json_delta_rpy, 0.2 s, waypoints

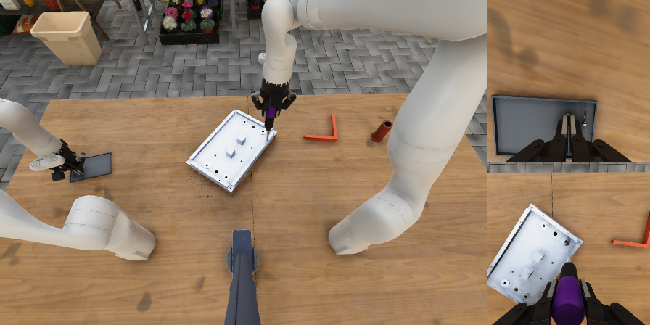R 419 -101 224, 2 1 -100, 0 -100 -1, 31. L 329 603 28, 0 0 -100, -29 96 0, 2. Camera -94 -2 808, 49 -1 -87, -2 -100 0

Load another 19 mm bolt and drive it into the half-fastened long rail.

{"right": {"position": {"x": -1.0, "y": 0.0, "z": -3.0}, "rotation": {"roll": 0.2, "pitch": -0.2, "yaw": 0.0}, "grip": 0.01}, "left": {"position": {"x": 0.0, "y": 0.0, "z": 5.0}, "grip": 0.00}}
